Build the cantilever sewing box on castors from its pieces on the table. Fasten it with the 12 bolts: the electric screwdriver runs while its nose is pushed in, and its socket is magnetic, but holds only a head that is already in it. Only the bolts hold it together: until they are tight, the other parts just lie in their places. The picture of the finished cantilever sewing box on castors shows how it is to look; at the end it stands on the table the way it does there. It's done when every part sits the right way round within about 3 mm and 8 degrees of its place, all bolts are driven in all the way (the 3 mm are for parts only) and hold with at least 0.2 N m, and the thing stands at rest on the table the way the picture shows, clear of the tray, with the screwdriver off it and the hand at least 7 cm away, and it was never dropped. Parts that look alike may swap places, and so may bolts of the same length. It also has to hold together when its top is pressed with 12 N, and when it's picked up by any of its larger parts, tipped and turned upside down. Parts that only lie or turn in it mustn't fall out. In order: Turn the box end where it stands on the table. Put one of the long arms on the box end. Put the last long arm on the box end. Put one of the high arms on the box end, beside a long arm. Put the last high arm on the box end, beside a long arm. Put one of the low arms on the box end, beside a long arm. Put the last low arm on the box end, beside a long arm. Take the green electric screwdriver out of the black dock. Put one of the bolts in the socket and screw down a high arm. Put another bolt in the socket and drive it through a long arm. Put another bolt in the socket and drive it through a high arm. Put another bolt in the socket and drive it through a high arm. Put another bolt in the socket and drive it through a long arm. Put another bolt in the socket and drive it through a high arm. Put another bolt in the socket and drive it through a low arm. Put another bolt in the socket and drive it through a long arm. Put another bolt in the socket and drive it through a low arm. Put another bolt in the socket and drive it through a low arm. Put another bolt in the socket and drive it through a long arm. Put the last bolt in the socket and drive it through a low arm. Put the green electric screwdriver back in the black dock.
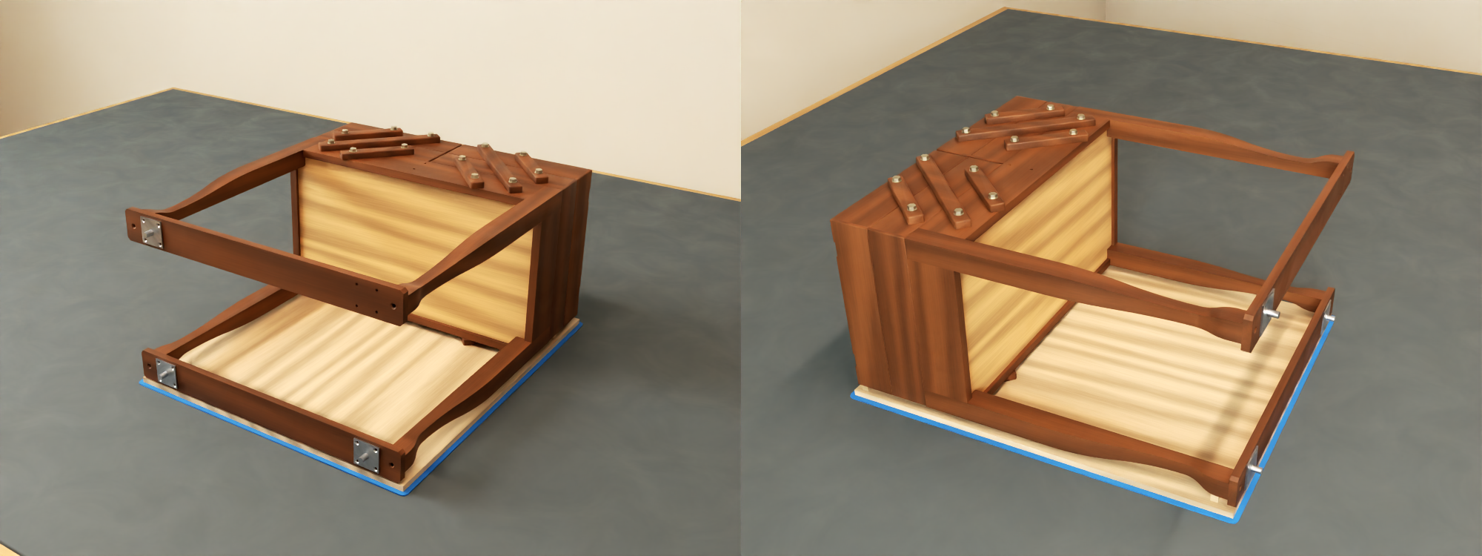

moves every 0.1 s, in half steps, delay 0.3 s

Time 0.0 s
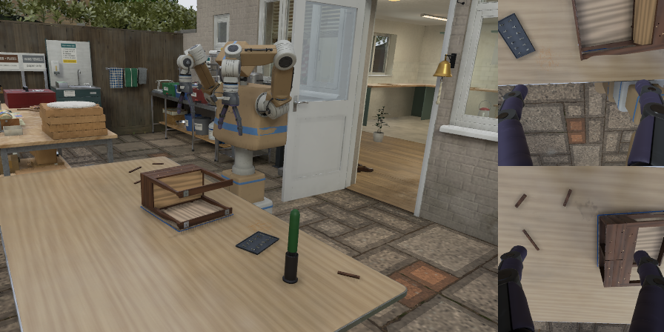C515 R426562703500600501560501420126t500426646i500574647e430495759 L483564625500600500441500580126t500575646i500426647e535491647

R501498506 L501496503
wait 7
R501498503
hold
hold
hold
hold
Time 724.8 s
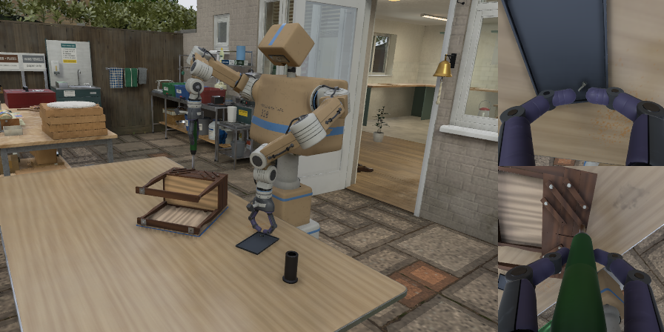C515 R442585656498600500516501599023t500481645i500520646e441498708 L518653576500600500427500568010t500514630i500487630e549549548

L502496501498520499500
hold
hold
hold
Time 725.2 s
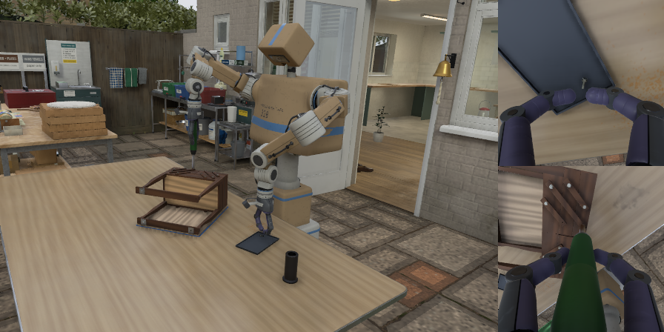C515 R442585656498600500516501599023t500481645i500520646e441498708 L519653576500600500457500590010t500514630i500487630e548547548

L499498502500500500500
hold
hold
hold
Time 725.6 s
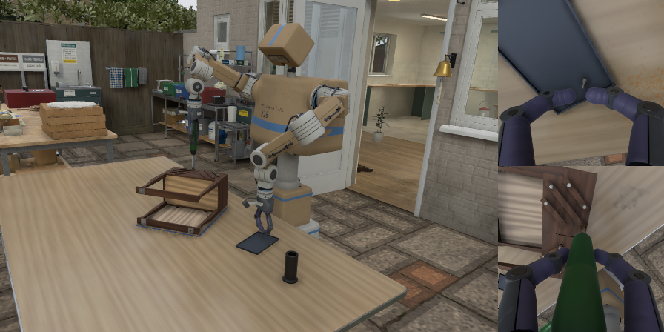C515 R442585656498600500516501599023t500481645i500520646e441498708 L519653576500600500457500590010t500514630i500487630e548547549

L501502503500506500500
L499508504500514500500
L501512506499520502500e491502506
L501514506499522502500
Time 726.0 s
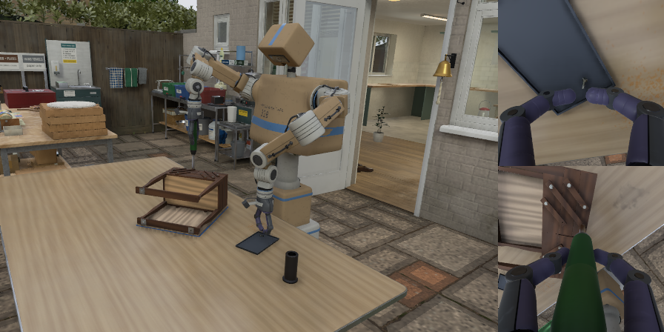C515 R442585656498600500516501599023t500481645i500520646e441498708 L519653576500600500458500591010t500514630i500487630e548547549

L499512504500516500500
L499512504500508500500
L499508502e507518500
L499506502
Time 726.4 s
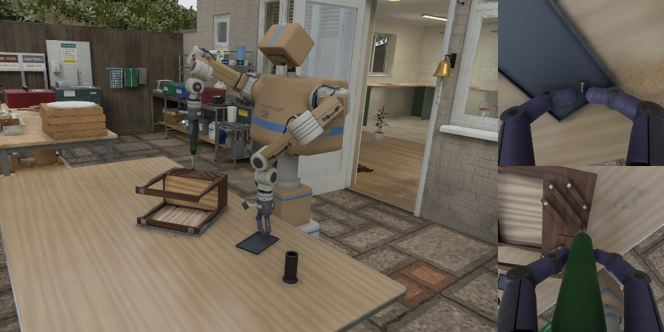C515 R442585656498600500516501599023t500481645i500520646e441498708 L519656577500600500471500596010t500514630i500487630e546548550

L502504501
L501502503500502500500
hold
hold
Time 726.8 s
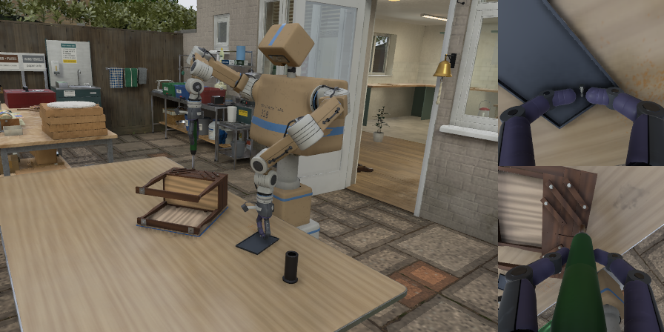C515 R442585656498600500516501599023t500481645i500520646e441498708 L519658577500600500472500596010t500514630i500487630e547550550

Li500500501
Lt500501501
hold
hold
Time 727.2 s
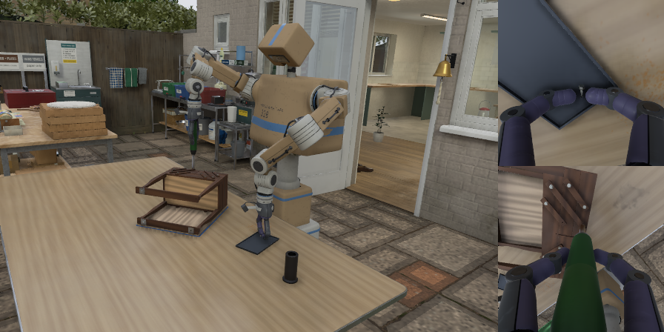C515 R442585656498600500516501599023t500481645i500520646e441498708 L519658577500600500473500596010t500513629i500487630e547550550

Lt500498501i500502501
L501502503t500499500i500502500
Lt500497499i500505498
L501504503t500497498i500506497
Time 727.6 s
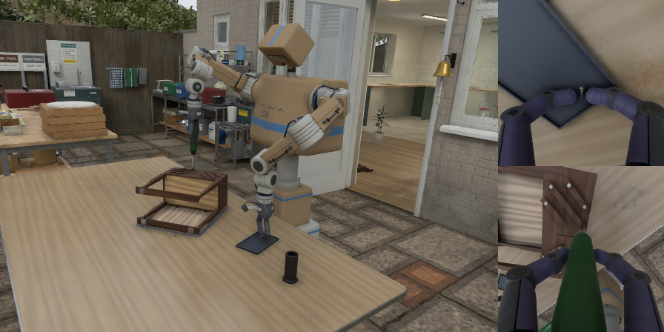C515 R442585656498600500516501599023t500481645i500520646e441498708 L519658577500600500473500596009t500513630i500487630e547550550

L502504501t500497499
L502504501t500497500i500503499
Li500502500
L500498500500500500500t500497500
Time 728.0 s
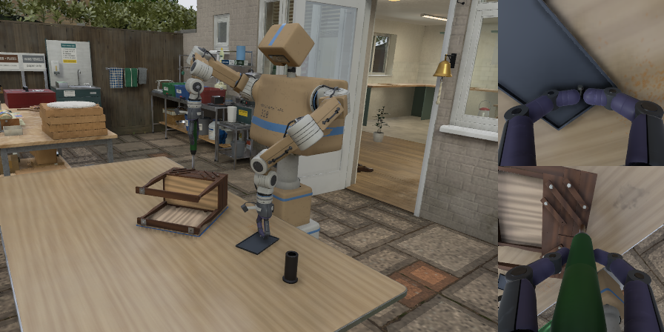C515 R442585656498600499516501599023t500481645i500520646e441498708 L518658577500600500473500596001t500510628i500493628e547551550

Li500502500
Lt500497499
L501498503i500503499
hold
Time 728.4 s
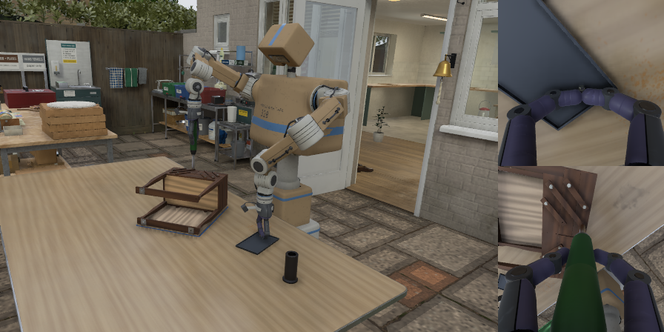C515 R442585656498600499516501599023t500481645i500520646e441498708 L518658577499600501473499596000t500508628i500494628e547551550

Li500504498
Lt500498500i500503499
Lt500499500i500501500
Lt500501500i500499500
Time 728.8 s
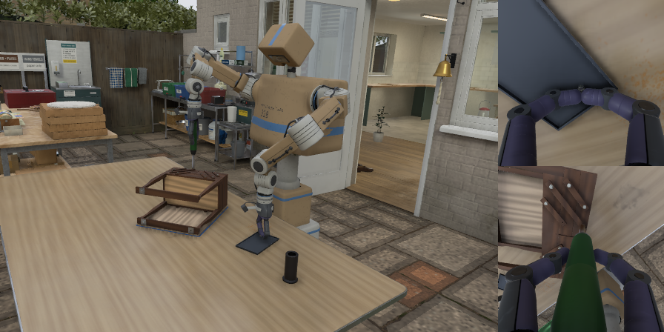C515 R442585656498600500516501599023t500481645i500520646e441498708 L518658577499600501473499596000t500508628i500493629e547551550

Lt500503500i500498500
hold
Li500498500
hold
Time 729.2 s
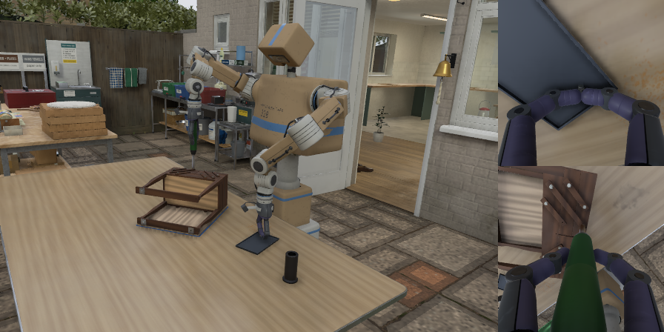C515 R442585656498600500516501599023t500481645i500520646e441498708 L518658577499600501473499596000t500509628i500493629e547551550

L501500503
L501502503t500499500i500501500
L501504503
Lt500497502i500502502
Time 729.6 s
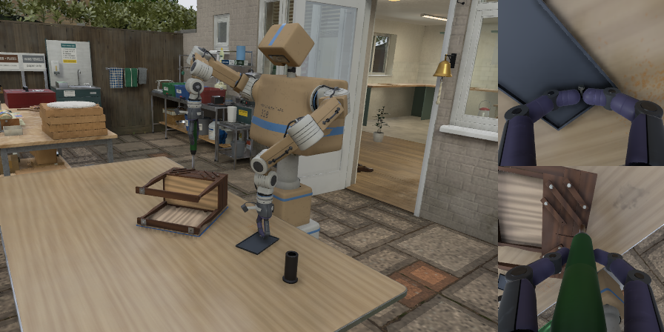C515 R442585656498600500516501599023t500481645i500520646e441498708 L518658577499600501473499596002t500510628i500491629e547551550

L502504501t500497502i500502502
Lt500497502i500502502
L501506498t500502501i500499501
Lt500500499i500502499
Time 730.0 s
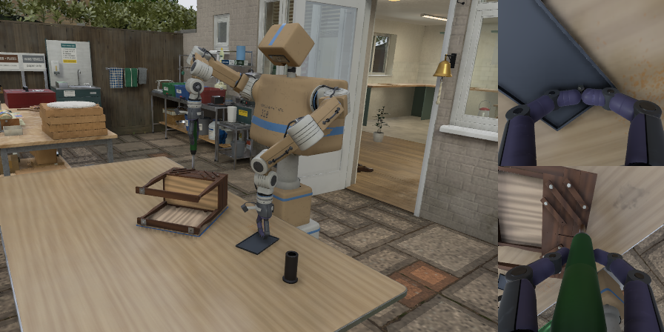C515 R442585656498600499516501599023t500481645i500520646e441498708 L518658578499600501473499596000t500508629i500493629e547551550

Lt500499499i500503498
L502504501i500502499
L502502501i500503499
L502500501t500498500
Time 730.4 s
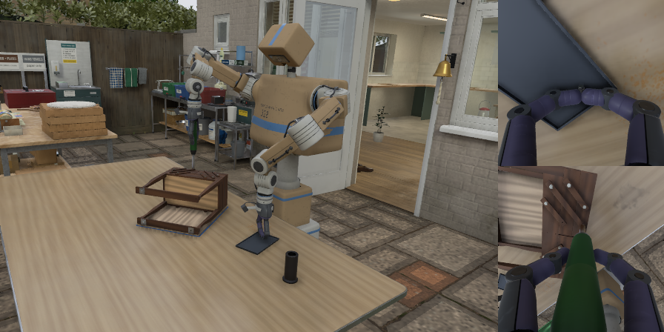C515 R442585656498600499516501599023t500481645i500520646e441498708 L518659577499600501473499596000t500508628i500494628e547551550

L502496501
L501494503
L501490503t500497499i500504499
L499488502
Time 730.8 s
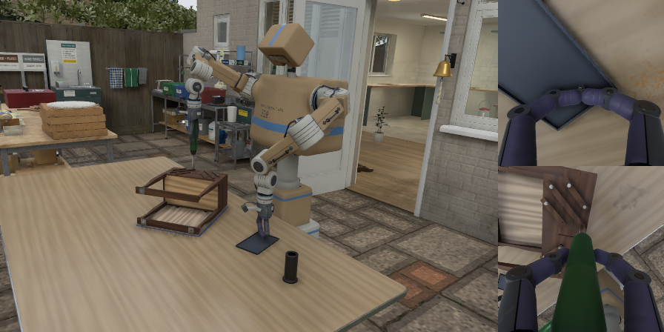C515 R442585656498600500516501599023t500481645i500520646e441498708 L518658577499600501473499596000t500508629i500494629e547551550

Li500504498
Lt500497499i500505498
L501496503
hold
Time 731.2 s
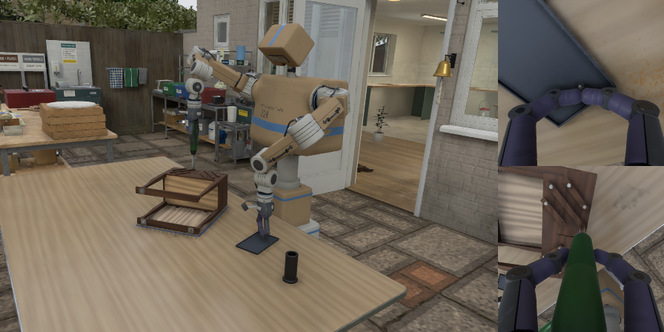C515 R442585656498600500516501599023t500481645i500520646e441498708 L518657577499600500473499596000t500508629i500494630e547550550

Li500505497
hold
L501496503t500494496i500510494
L501490503t500490494i500514490
L501486503t500490493i500515489
L501484503t500489493i500516489
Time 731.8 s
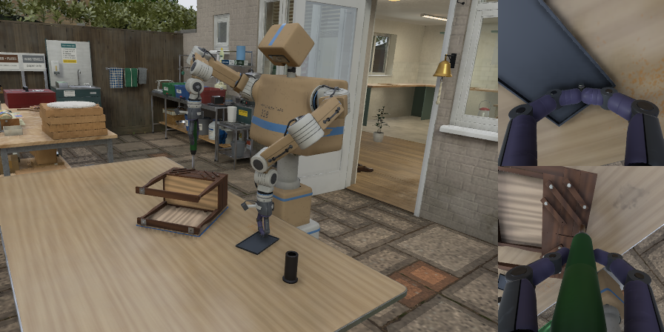C515 R442585656498600500516501599023t500481645i500520646e441498708 L518657577499600501473499596000t500508630i500494630e547550549

L499484502i500517488
L500486500
L500490500
hold
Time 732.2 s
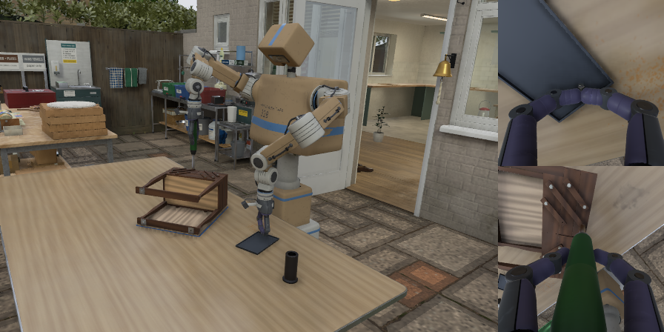C515 R442585656498600500516501599023t500481645i500520646e441498708 L519654578499600501473499596000t500507630i500494630e548548549

hold
hold
hold
hold
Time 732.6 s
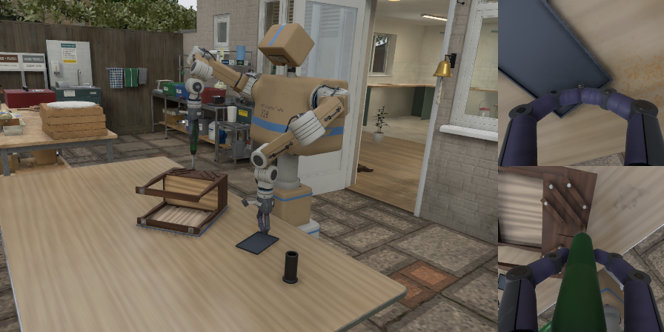C515 R442585656498600500516501599023t500480645i500520646e441498708 L518653577499600501473499596000t500507630i500494630e548547549

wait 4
Rt500525489i500463481
Rt500519492i500471487
R501518506t500514495i500478492
R501512506t500511496i500482494
R499506504t500509497i500486495
R499498504t500507498i500488497
R502490504t500506498i500490497
R502492504501500498500t500506499i500491498
Rt500505499i500492498e505492492
R501500503502500497500i500493498
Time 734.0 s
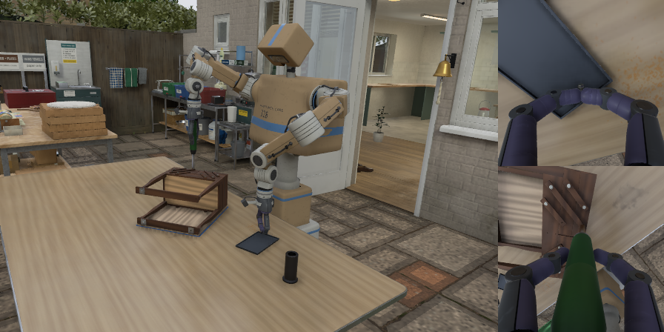C515 R442584657498600500516501599025t500479646i500521647e441497709 L518653577500600501473499596000t500507630i500494630e548547549

Rt500505498i500494498e507494490
R503502502501500498500
R502504504
Rt500505499i500495499 Li500517487
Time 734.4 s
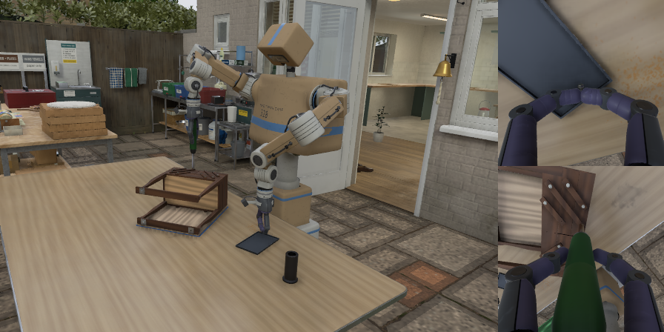C515 R442583657500600501516499599026t500478646i500520647e442496708 L518653577500600500473499596000t500507630i500494630e548547549

hold
hold
hold
hold
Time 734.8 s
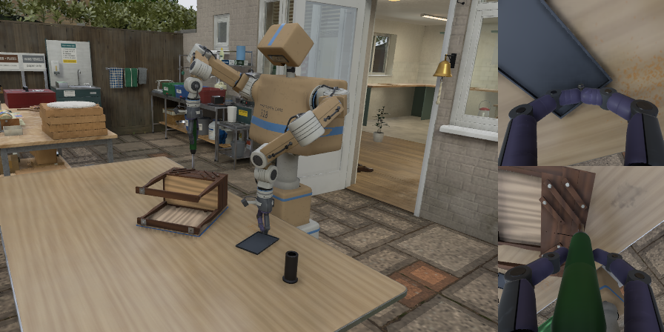C515 R442584657500600501516499599026t500478646i500520647e442495708 L518653577500600500473499596000t500507630i500494630e548547549

hold
hold
Rt500504499i500496499
Rt500502500i500498500
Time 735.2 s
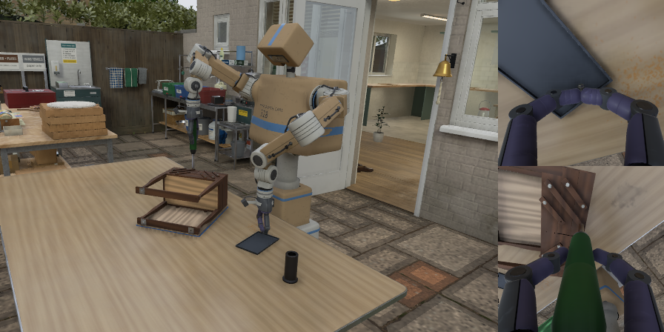C515 R442584657500600501516499599026t500478646i500520647e442495708 L518653577500600500473499596000t500507630i500494630e548547549

Rt500499500i500501500
Rt500497500i500503500
Rt500495500i500505500
Ri500505500
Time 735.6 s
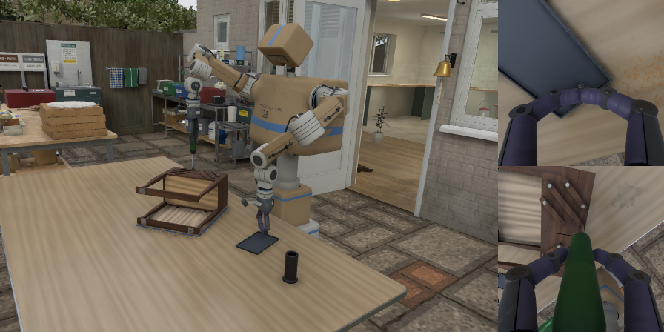C515 R442584657500600501516499599027t500477647i500521647e442495708 L518653577500600500473499596000t500507630i500494630e548547549

Rt500498499
Rt500500499
hold
Ri500500499
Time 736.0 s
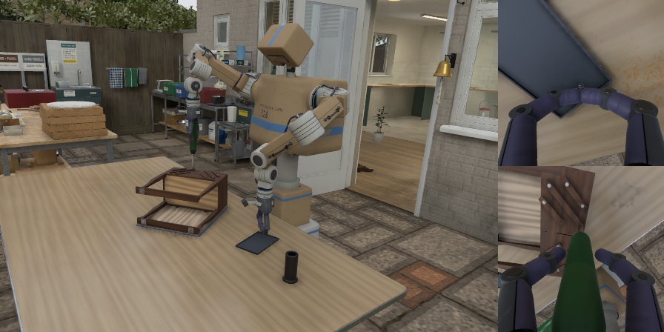C515 R442584657500600501516499599037t500473647i500526647e442495708 L518653577500600500473499596000t500507630i500494630e548547549

R501500503502500501500
R499500502501500503500
R499500502501500503500
hold
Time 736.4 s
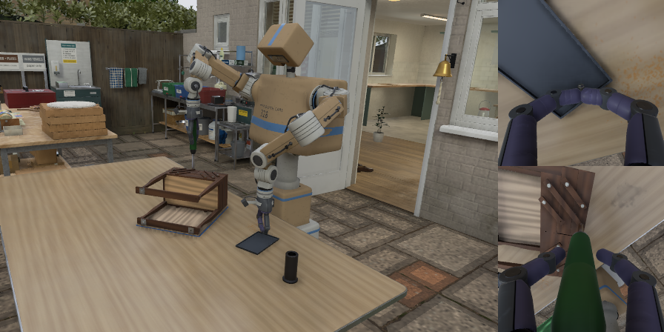C515 R442584657500600501516499599037t500473646i500526647e442495708 L518653577500600500473499596000t500507630i500494630e548547549

hold
Rt500503500i500497500
Rt500504500i500496500
Rt500504500i500496500
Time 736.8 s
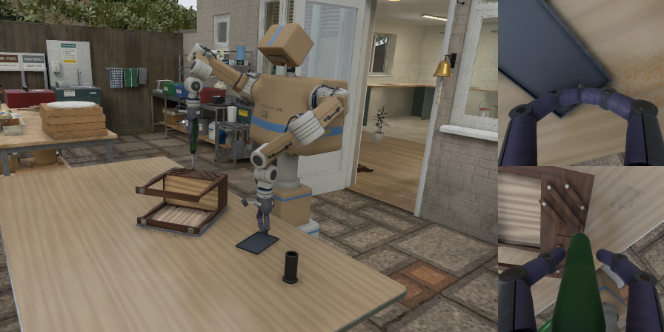C515 R441584657499600502516498599037t500473646i500526646e443495707 L518653577500600500473499596000t500507630i500494630e548547549

Rt500504500i500496500
Rt500499500i500496500
Rt500499500i500496500
Rt500503499
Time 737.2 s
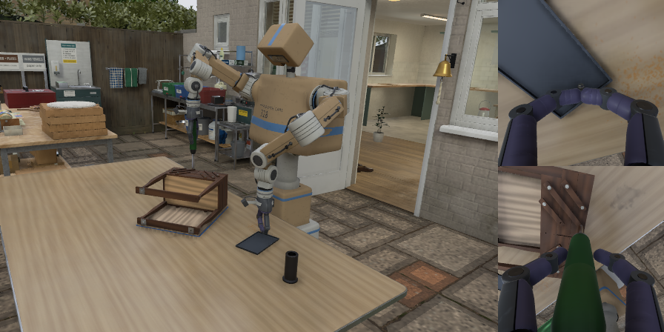C515 R441584657499600502516498599029t500477646i500522646e443495707 L518653577500600501473499596000t500507630i500494630e548547549

Rt500515495i500482493
Rt500525490i500468484
Rt500529487i500461478
Ri500462478
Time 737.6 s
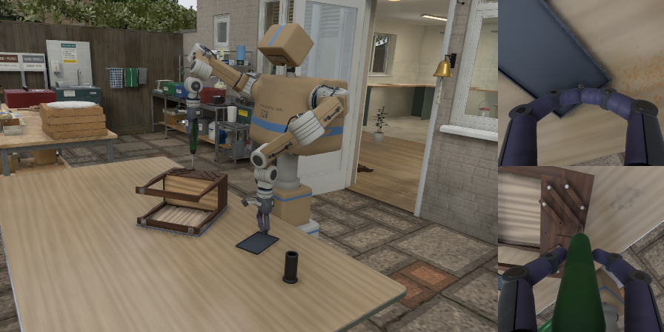C515 R441584657499600502516498599026t500477646i500519646e443495707 L518653577500600500473499596000t500507630i500494630e548547549

Rt500528487i500462478
hold
hold
hold
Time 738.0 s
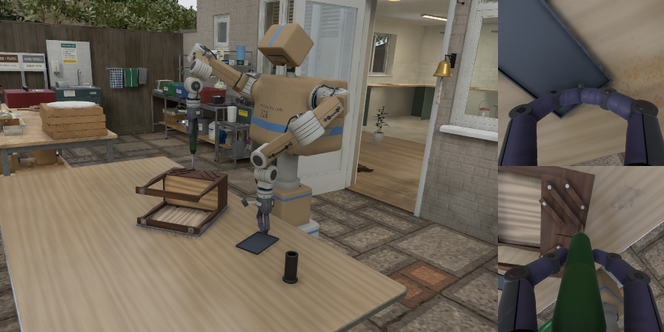C515 R442584657499600502516498599023t500479645i500519646e443495708 L518653577500600501473499596000t500507630i500494630e548547549

hold
hold
hold
hold
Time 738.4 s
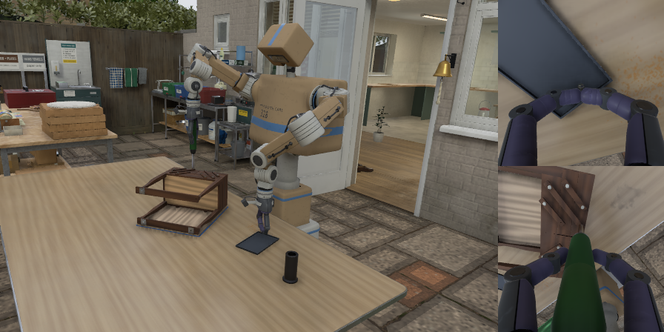C515 R442584657499600502516499599023t500479645i500519646e443495708 L518653577500600501473499596000t500507630i500494630e548547549

L501494503500498500500
R501496503 L501482503500492500500
R501494503 L501474503502480501500
R501492503 L500474500508454503500
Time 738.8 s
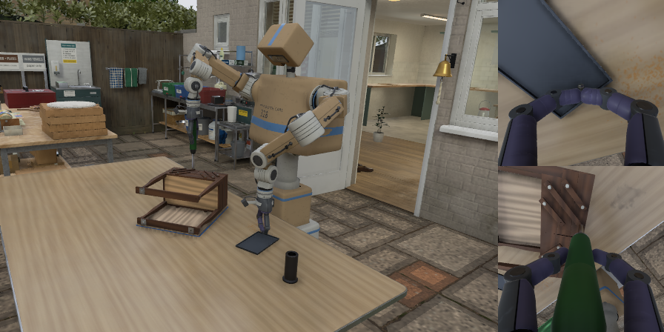C515 R442584657499600502516499599023t500479645i500519646e443495708 L518653577500600501472499596000t500507630i500494630e548547549

R502488504 L500480500512434503500
R503486502 L497484501513420502500
R503482502 L494484506513416502500
R502482501 L491486506516416501500
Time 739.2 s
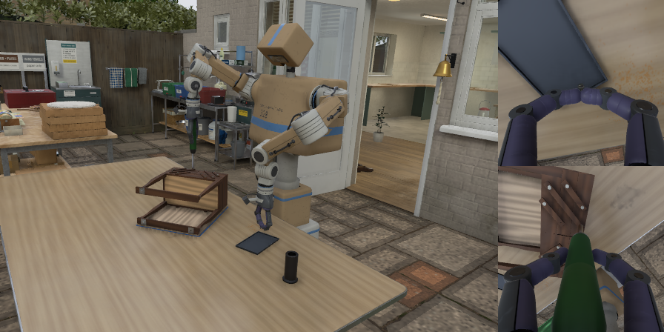C515 R441583657500600502516498599023t500479646i500518646e443495708 L518648577497600505446494584000t500507630i500494630e553546546

R502478501 L490486505517416499500
R506474499499498502500 L490488505518418495500
R514472497495492504500 L491488506520416492500i500518486e518504495
R525480495492486504500 L492488504523418491500
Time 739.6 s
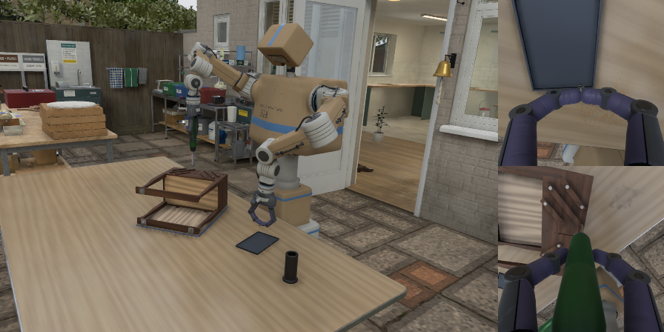C515 R441581657499600502516498599023t500479645i500519646e443494708 L516646578492599512411488544000t500507630i500494630e558547544

R535490490488482504500 L492486504522420493500
R545498486484476506500 L491486503523418491500
R550498485481472507500 L490488505524416489500
R553498482480470508500 L490488505525418488500
